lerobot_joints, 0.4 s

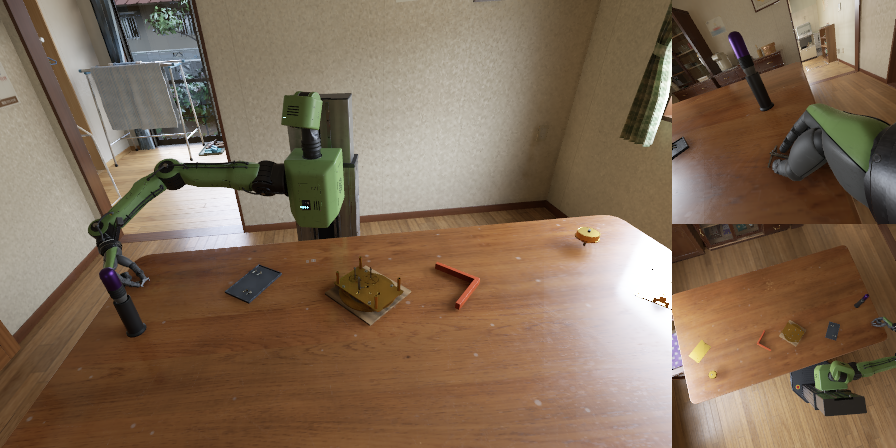R joints -32 100 66 64 140, 452 -482 772, -1 78 -62, 100 1 0, 6, tips 16 32 124, 15 62 125, 7 43 74, -10 41 66. Torso joints 411. Base. Camera 1173 306 1440, -84 -18 -51, -17 98 -6
{"j1.pos": -31.5, "j2.pos": 100.2, "j3.pos": 65.9, "j4.pos": 64.0, "j5.pos": 139.9, "grip.pos": 6, "thumb_x.pos": 16.1, "thumb_y.pos": 31.9, "thumb_z.pos": 124.0, "index_x.pos": 15.5, "index_y.pos": 61.7, "index_z.pos": 124.9, "middle_x.pos": 6.5, "middle_y.pos": 43.4, "middle_z.pos": 74.2, "ring_x.pos": -10.3, "ring_y.pos": 40.5, "ring_z.pos": 65.7, "t1.pos": 411.0, "forward.pos": 0.0, "left.pos": 0.0, "turn_left.pos": 0.0}

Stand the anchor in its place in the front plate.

{"j1.pos": -31.5, "j2.pos": 100.1, "j3.pos": 66.1, "j4.pos": 63.8, "j5.pos": 139.8, "grip.pos": 0, "thumb_x.pos": 15.5, "thumb_y.pos": 38.5, "thumb_z.pos": 122.1, "index_x.pos": 16.5, "index_y.pos": 55.8, "index_z.pos": 122.9, "middle_x.pos": 6.5, "middle_y.pos": 43.4, "middle_z.pos": 72.7, "ring_x.pos": -10.3, "ring_y.pos": 40.5, "ring_z.pos": 64.2, "t1.pos": 410.8, "forward.pos": 0.0, "left.pos": 0.0, "turn_left.pos": 0.0}
